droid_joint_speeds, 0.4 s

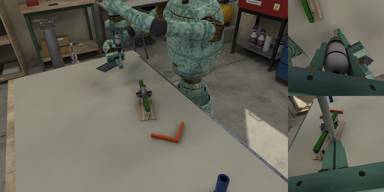R joints 60 41 -59 92 -68 59 -90, 520 -51 152, 0 96 -28, 100 0 0, 2. L joints 112 -1 -77 65 -135 135 62, 522 -39 311, -1 0 -100, 70 -72 -1, 36. Torso joints 254. Base. Camera 908 1126 779, -34 -75 -57, -90 44 -5

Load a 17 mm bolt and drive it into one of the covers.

[0.00, 0.02, 0.00, -0.01, 0.00, 0.02, -0.03, 0.88, 0.00, 0.00, 0.00, 0.00, 0.00, 0.00, 0.00, 0.99, 0.000, 0.000, 0.000, 0.000]
